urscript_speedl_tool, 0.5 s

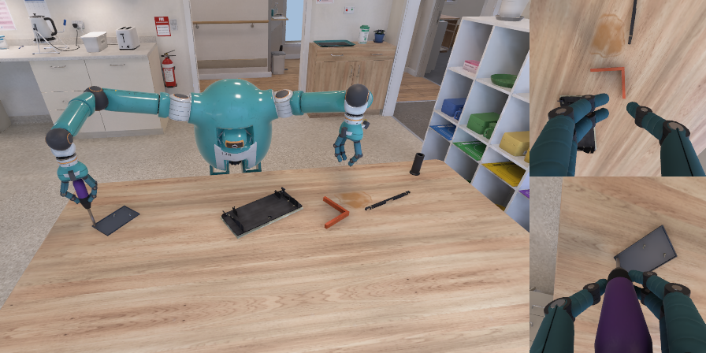R -651 686 899, 2 100 -1, 89 -1 45, 24, tips 0 -20 144, 12 22 146, -12 20 146. L 294 564 969, 0 100 0, 53 0 -85, 24, tips 0 21 145, 12 -20 147, -12 -20 147. Base. Camera 1586, 0 55 84, 100 0 0

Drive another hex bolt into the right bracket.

speedl(in_tool([-0.016, 0.012, -0.001, 0.01, 0.00, 0.25]), a=5) # right
rq_move(236) # right
set_thumb([0.000, 0.000, 0.000]) # right
set_index([0.000, 0.000, 0.000]) # right
set_middle([0.000, 0.000, 0.000]) # right
speedl(in_tool([0.000, 0.000, 0.000, 0.00, 0.00, 0.00]), a=5) # left
rq_move(206) # left
set_thumb([0.000, 0.000, 0.000]) # left
set_index([0.000, 0.000, 0.000]) # left
set_middle([0.000, 0.000, 0.000]) # left
set_base([0.000, 0.000, 0.000])
